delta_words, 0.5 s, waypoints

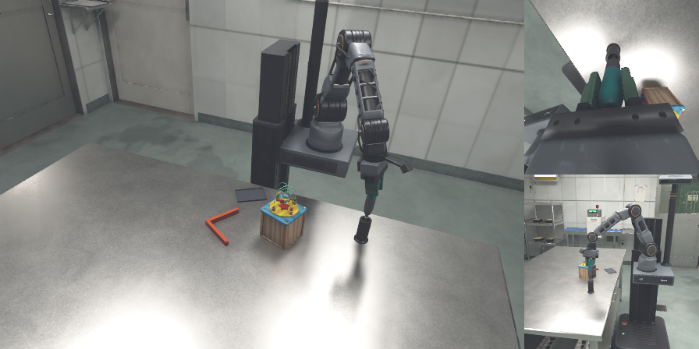R 381 659 969, 17 98 -12, -54 -1 -84, 30. Base. Camera 872, 3 54 84, 100 -5 0

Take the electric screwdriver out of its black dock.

R left 3 up 82 away 2 tipnear 2 cw 1 close 30
